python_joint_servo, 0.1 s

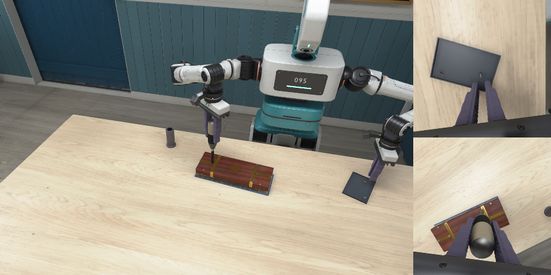R joints 99 54 -73 96 -81 113 84, 455 -304 233, 0 1 -100, -64 -77 -1, 37. L joints 47 81 -50 129 -97 91 -44, 327 345 45, -1 0 -100, -100 -1 1, 14. Torso joints 269. Base. Camera 1331 -130 938, -76 -17 -62, -22 97 0
right.servo_j([1.725, 0.947, -1.274, 1.668, -1.421, 1.978, 1.465])
right.gripper.move(0.037)
left.servo_j([0.812, 1.416, -0.875, 2.252, -1.686, 1.596, -0.766])
left.gripper.move(0.014)
torso.move(0.269)
base.move(0.000, 0.000, 0.000)

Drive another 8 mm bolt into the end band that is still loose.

right.servo_j([1.728, 0.946, -1.273, 1.668, -1.420, 1.980, 1.467])
right.gripper.move(0.000)
left.servo_j([0.810, 1.414, -0.876, 2.252, -1.689, 1.595, -0.759])
left.gripper.move(0.017)
